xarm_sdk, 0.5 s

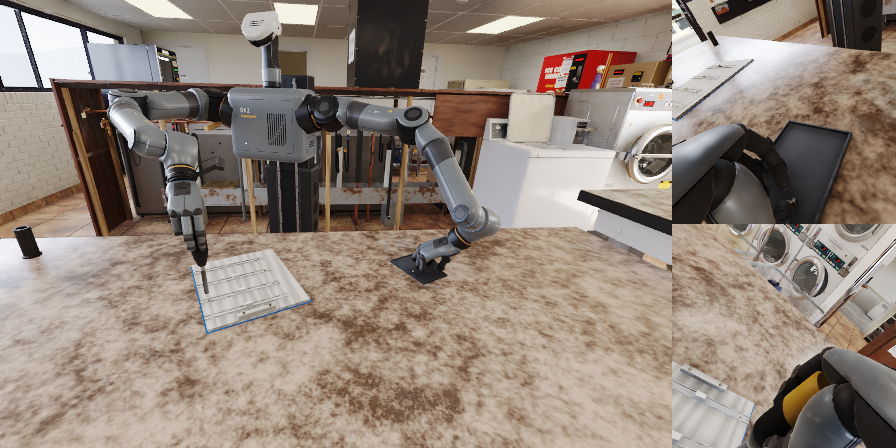R 611 65 933, 2 4 -100, 83 56 4, 27, tips 17 27 123, 26 70 124, 6 70 124, -14 42 56. L 298 599 772, -26 1 -97, -12 99 4, 2, tips 17 -33 108, 25 -59 109, 6 -44 75, -13 -40 67. Base. Camera 1150 526 1245, -90 -23 -38, -26 97 2
right.set_servo_cartesian([611.0, 64.9, 932.7, 177.9, -1.2, 124.3])
right.set_gripper_position(237)
right.move_thumb(16.9, 26.8, 123.1)
right.move_index(25.7, 70.5, 124.5)
right.move_middle(5.6, 69.7, 123.8)
right.move_ring(-13.5, 42.4, 56.4)
left.set_servo_cartesian([297.9, 598.8, 771.9, 177.5, -14.7, -172.3])
left.set_gripper_position(15)
left.move_thumb(16.9, -33.3, 107.8)
left.move_index(25.1, -59.3, 109.2)
left.move_middle(5.6, -43.7, 75.1)
left.move_ring(-13.1, -40.2, 66.6)
base.move(0.0, 0.0, 0.0)

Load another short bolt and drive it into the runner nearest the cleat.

right.set_servo_cartesian([610.6, 64.8, 934.1, 177.8, -1.2, 124.3])
right.set_gripper_position(100)
right.move_thumb(21.5, 60.7, 109.1)
right.move_index(25.7, 53.7, 119.6)
right.move_middle(4.6, 53.7, 116.8)
right.move_ring(-13.4, 42.5, 56.3)
left.set_servo_cartesian([294.9, 598.1, 764.7, 177.4, -14.7, -175.5])
left.set_gripper_position(12)
left.move_thumb(17.0, -33.4, 107.8)
left.move_index(24.6, -59.0, 109.5)
left.move_middle(5.6, -43.7, 75.2)
left.move_ring(-13.2, -40.2, 66.7)
